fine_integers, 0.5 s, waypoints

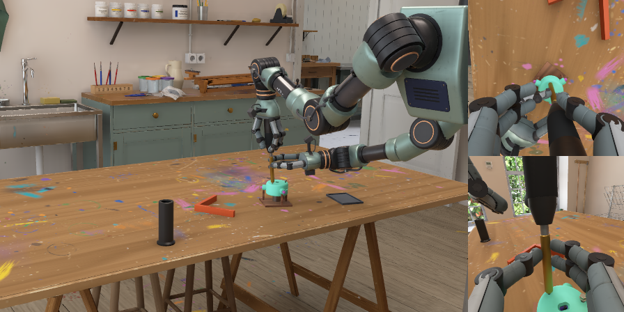R 650 75 132, 43 90 -7, 90 -43 -1, 8, tips 0 -12 144, 12 12 146, -12 13 146. L 631 118 201, 2 -11 -99, 98 17 0, 25, tips 0 22 146, 12 -20 146, -12 -20 147. Base. Camera -784 1254 553, 80 -57 -21, -58 -82 3
64950,7535,13249,-15958,-10006,-14742,786,0,-1223,14439,1151,1241,14634,-1151,1305,14595,63083,11800,20060,19644,23403,-1073,2524,0,2196,14562,1151,-2029,14645,-1152,-2047,14650,0,0,0

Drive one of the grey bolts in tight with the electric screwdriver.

64962,7540,13241,-15960,-10007,-14742,0,0,-674,14257,1152,644,14428,-1151,902,14464,64822,12136,20483,19438,23194,-2129,5532,0,3822,14572,1151,-3668,14655,-1152,-3675,14660,5,0,-1
